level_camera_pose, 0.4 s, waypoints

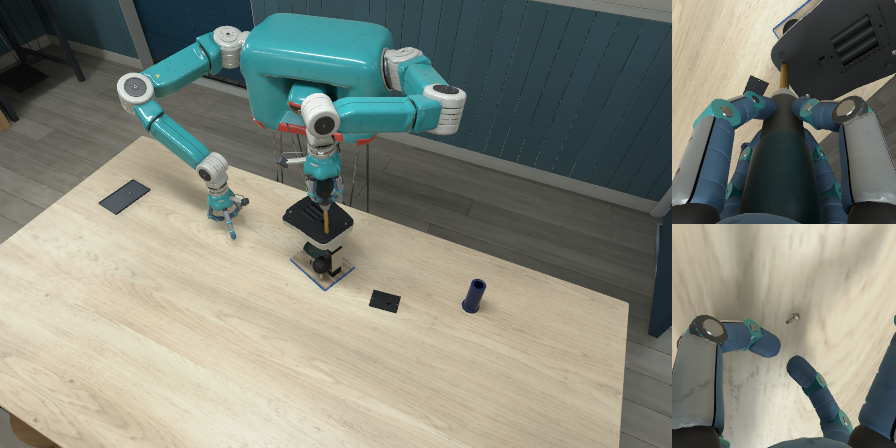R -366 1042 980, 0 100 0, -92 0 -40, 12, tips 0 -13 111, 96 0 108, 0 13 111, -96 0 109. L -37 721 755, 0 100 -1, -80 1 60, 22, tips 0 17 123, 16 0 123, 0 -19 122, -18 0 122. Base. Camera 1079, -1 74 67, 100 1 0
R409760495500600500408500460012t500500500i500500500m500500500r500500500 L491680439500600499420501560022t500500500i500500500m500500500r500500500 B500500500

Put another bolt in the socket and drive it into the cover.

R409764494500600500408500461012 L491680439500600499420501560008t500477486i468494477m501533477r529494481
